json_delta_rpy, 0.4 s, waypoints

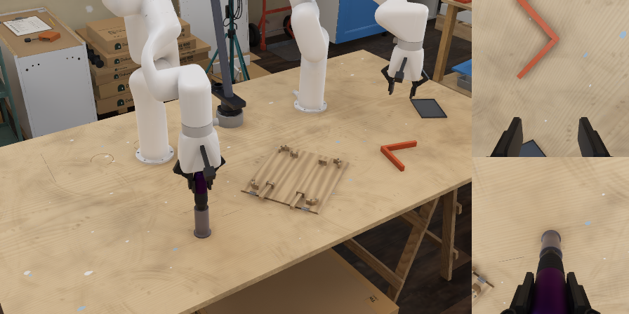R 493 -390 173, 1 1 -100, -23 -97 -1, 35. L 411 419 190, 0 0 -100, -86 -50 0, 60. Camera 1516 -924 983, -71 45 -54, 53 85 0

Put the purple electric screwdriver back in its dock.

{"right": {"position": {"x": -0.2, "y": 0.0, "z": 0.2}, "grip": 0.67}}
